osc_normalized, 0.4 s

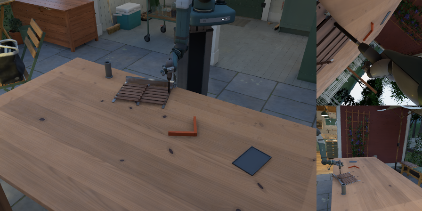R 503 -415 161, 22 -97 -12, 97 23 -10, 0, tips 35 63 103, 20 36 69, 5 34 70. Base. Camera 1869 -764 880, -81 20 -55, 25 97 -1

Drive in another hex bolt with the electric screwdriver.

[0.000, 0.000, 0.000, 0.000, 0.000, 0.000, 1.00, 0.000, 0.000, 0.000, 0.000, 0.000, 0.000, 0.000, 0.000, 0.000, 0.000, 0.000, 0.000]
